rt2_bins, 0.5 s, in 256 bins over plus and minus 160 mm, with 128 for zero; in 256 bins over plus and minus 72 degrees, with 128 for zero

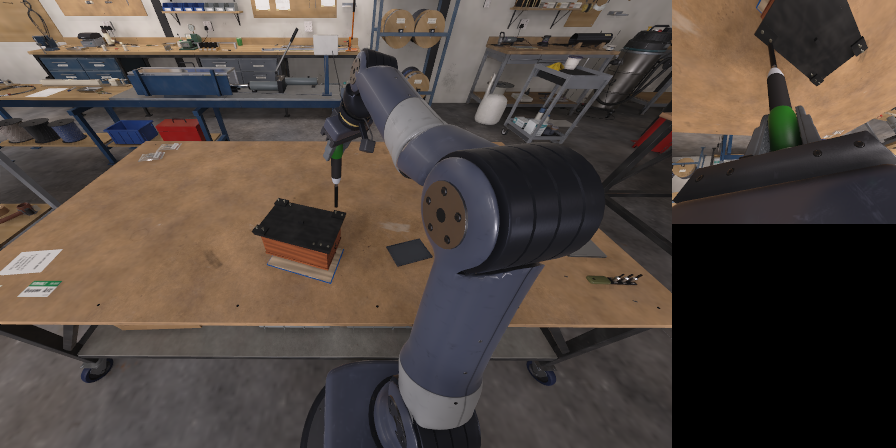R 579 158 404, 38 32 -87, -64 77 0, 35. Base. Head 0 45. Camera 22 154 697, 70 0 -71, 0 -100 0

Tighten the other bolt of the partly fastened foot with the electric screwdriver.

0 129 129 128 128 129 128 254 128 128 128 128 128
